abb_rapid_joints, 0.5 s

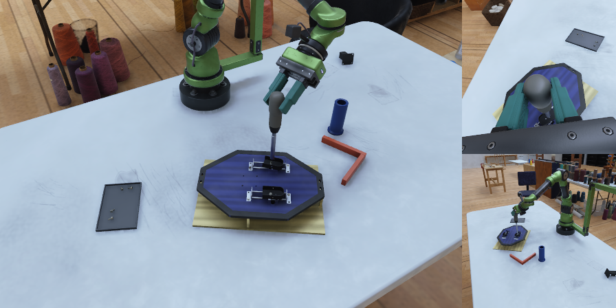R joints -32 19 -14 99 -78 87 -93, 436 -27 251, 23 -78 -59, -96 -28 0, 34. Camera 1015 -469 768, -64 36 -68, 49 87 -1
MoveAbsJ [-31.9,19.2,-14.3,99.4,-77.9,87.4,-93.1], vmax, fine, tool0;
g_MoveTo 34.4;

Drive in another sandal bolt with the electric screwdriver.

MoveAbsJ [-31.6,19.1,-14.3,100.7,-77.9,86.2,-91.9], vmax, fine, tool0;
g_MoveTo 24.5;
